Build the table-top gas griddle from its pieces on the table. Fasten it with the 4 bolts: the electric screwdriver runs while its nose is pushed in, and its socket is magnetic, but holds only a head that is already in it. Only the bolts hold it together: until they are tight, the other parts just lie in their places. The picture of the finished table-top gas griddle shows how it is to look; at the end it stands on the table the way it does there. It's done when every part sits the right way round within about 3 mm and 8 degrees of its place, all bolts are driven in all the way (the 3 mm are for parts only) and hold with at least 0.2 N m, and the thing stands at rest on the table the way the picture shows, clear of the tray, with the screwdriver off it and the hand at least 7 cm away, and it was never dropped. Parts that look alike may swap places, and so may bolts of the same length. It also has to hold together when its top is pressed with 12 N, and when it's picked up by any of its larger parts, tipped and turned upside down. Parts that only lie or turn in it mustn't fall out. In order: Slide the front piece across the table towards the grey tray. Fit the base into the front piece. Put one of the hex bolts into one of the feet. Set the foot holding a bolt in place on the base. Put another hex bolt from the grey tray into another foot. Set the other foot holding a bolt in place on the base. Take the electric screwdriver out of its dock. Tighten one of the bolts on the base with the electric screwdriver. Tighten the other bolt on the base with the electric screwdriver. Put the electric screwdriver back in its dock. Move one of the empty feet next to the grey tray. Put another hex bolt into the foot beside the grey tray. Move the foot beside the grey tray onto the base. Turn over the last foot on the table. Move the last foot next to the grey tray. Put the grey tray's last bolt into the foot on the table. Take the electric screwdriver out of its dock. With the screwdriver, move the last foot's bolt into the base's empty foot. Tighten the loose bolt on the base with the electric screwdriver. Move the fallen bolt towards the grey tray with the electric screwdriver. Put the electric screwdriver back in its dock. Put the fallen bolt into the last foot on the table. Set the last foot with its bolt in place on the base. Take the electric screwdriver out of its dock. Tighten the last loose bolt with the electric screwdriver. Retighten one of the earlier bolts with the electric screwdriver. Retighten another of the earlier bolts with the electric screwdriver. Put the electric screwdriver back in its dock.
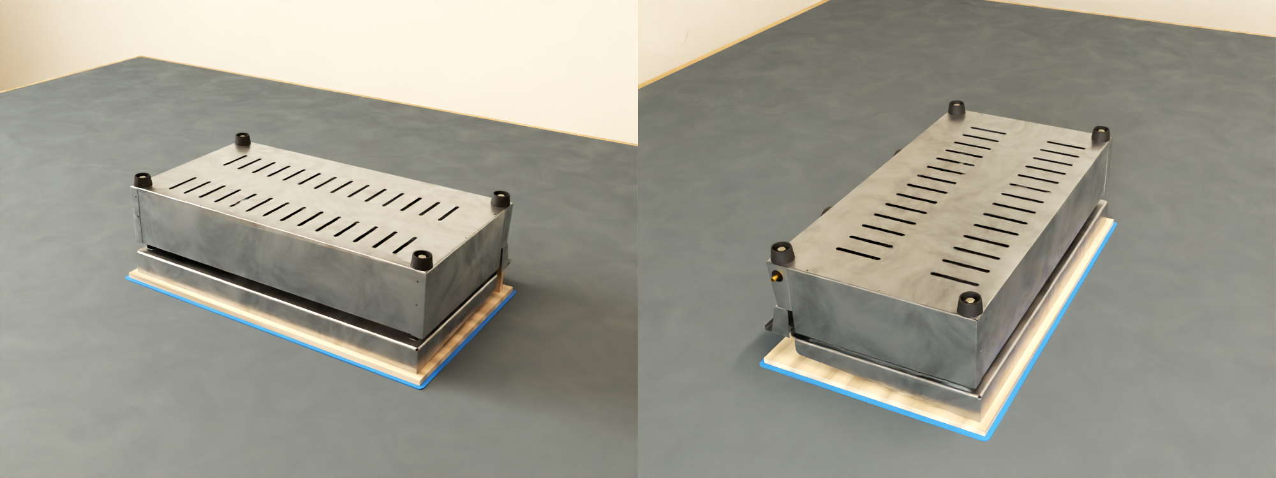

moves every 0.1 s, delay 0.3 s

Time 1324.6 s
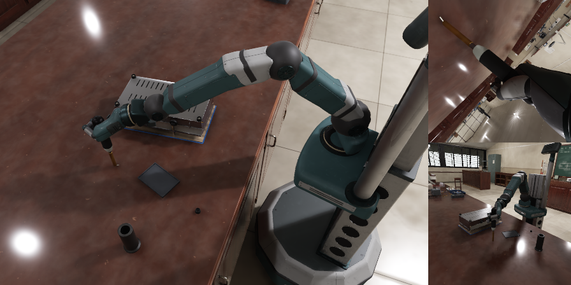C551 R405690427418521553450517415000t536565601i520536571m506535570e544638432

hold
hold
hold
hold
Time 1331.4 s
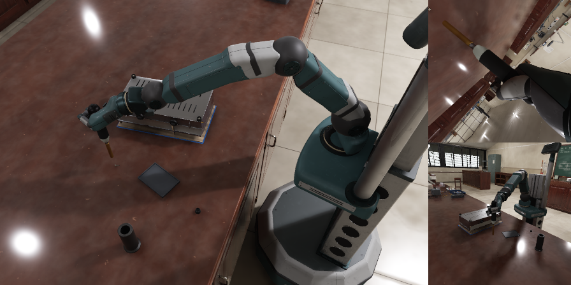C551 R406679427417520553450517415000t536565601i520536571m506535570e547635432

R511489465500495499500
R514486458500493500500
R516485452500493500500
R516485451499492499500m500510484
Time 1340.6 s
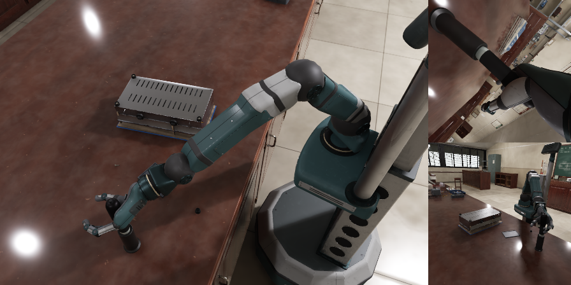C551 R428690354404521517486517402082t520500626i522599626m504593626e553636410

R503500500
R511500498500499500500
R520499496500498500500
R528500495500497500500
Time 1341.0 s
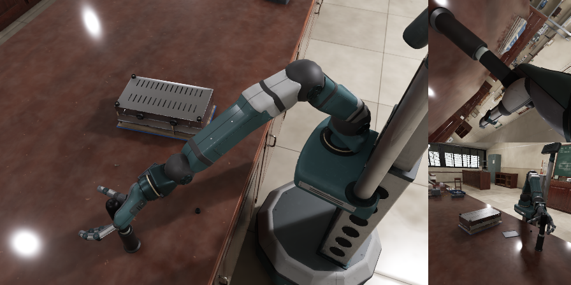C551 R428690354404521517486517402096t515488623i521602626m504606626e553635410

R532500495500497500500
R534500495500497500500
R533500495500497500500
R533500494500496500500
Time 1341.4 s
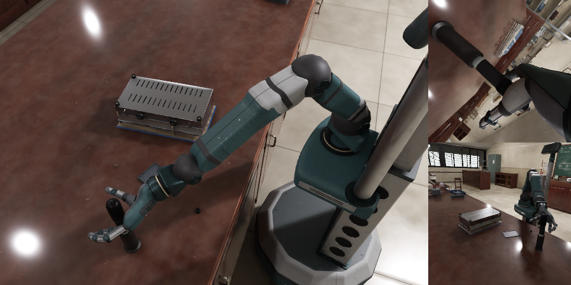C551 R437690352403520514489517402096t515488623i521601626m504606626e559630411

R530500495500497500500
R524500497500497499500
R516500497
R508500498500499500500
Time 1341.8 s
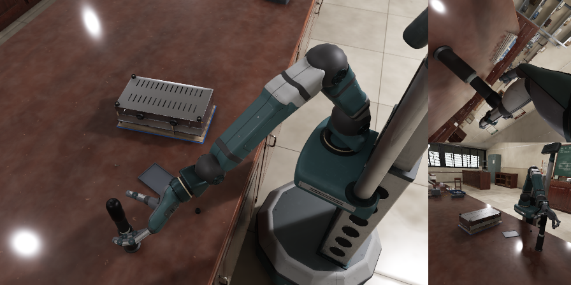C551 R451690349402520509494516402096t515488623i521601626m504606626e567625413

hold
hold
hold
hold
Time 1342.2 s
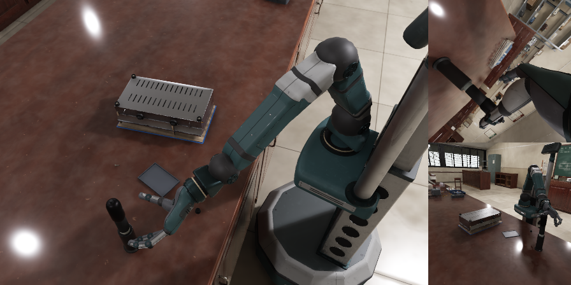C551 R456690348402520507496516401096t515488623i521601626m504606626e570623414

hold
hold
hold
hold
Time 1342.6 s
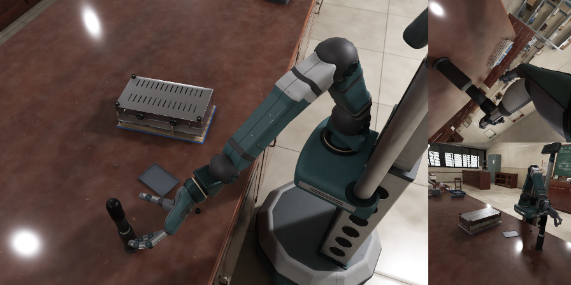C551 R456690348402520507496516401096t515488623i521601626m504606626e570623414

hold
hold
hold
hold
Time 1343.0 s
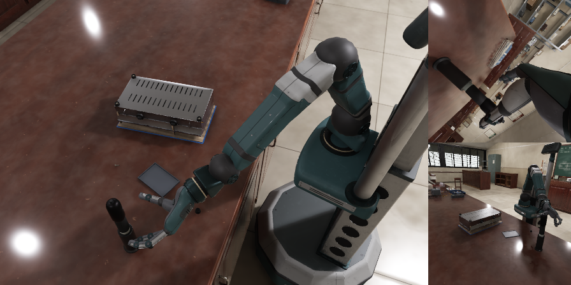C551 R456690348402520507496516401096t515488623i521601626m504606626e569623414

hold
hold
hold
hold
